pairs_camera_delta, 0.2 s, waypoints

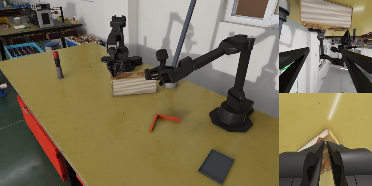R -152 -109 1212, 1 88 48, -92 -18 34, 6. L 63 -112 1040, -40 -20 90, -91 18 -36, 66. Camera 664, 1 -86 -50

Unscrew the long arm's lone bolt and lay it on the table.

R: position x=+0 y=-2 z=+0 rotation rx=+0.2 ry=+0.0 rz=+0.0 grip=-6 | L: rotation rx=+0.0 ry=+0.1 rz=-0.1
